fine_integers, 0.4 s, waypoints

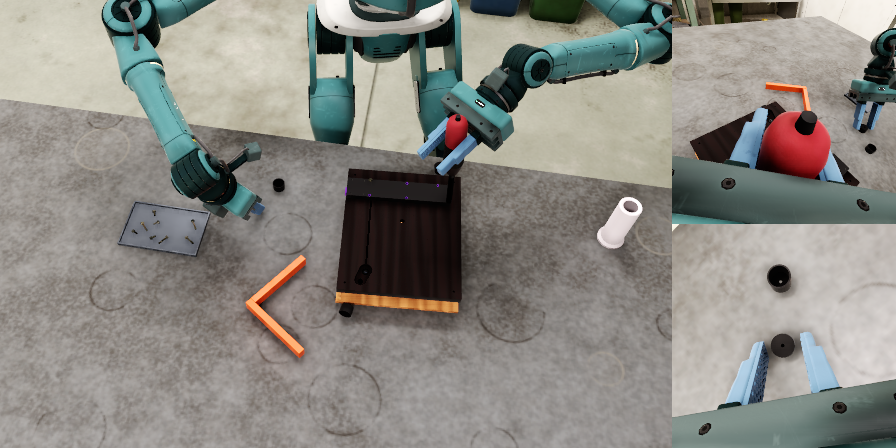R 421 -325 778, -32 33 -89, 71 71 1, 33. L 503 -15 979, 53 -76 -37, -83 -55 -6, 33. Base. Camera 1154 -239 1830, -54 6 -84, 10 100 0
42072,-32524,77833,-10286,-24871,-2608,3317,50339,-1540,97890,19723,-11067,13846,3338,0,0,0

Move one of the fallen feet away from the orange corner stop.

42083,-32522,77828,-10286,-24887,-2608,3317,50209,-1331,97692,19775,-11062,13873,1007,-5,-14,-4
